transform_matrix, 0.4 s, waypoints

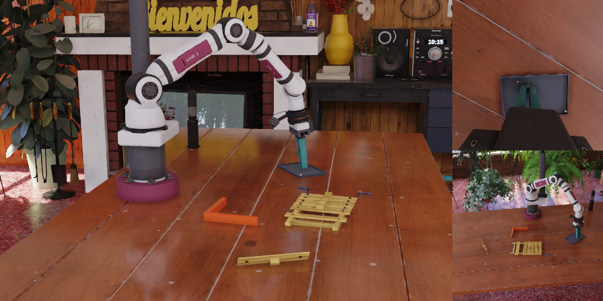R 398 327 16, 13 6 -99, 43 -90 0, 6. Camera 556 -1611 514, -20 95 -23, 98 20 -1
matrix: 0.894 0.431 0.126 0.398 0.427 -0.903 0.058 0.327 0.139 0.002 -0.990 0.016; gripper: 0.006

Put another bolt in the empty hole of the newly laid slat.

matrix: 0.894 0.430 0.128 0.397 0.426 -0.903 0.058 0.325 0.140 0.003 -0.990 0.024; gripper: 0.005
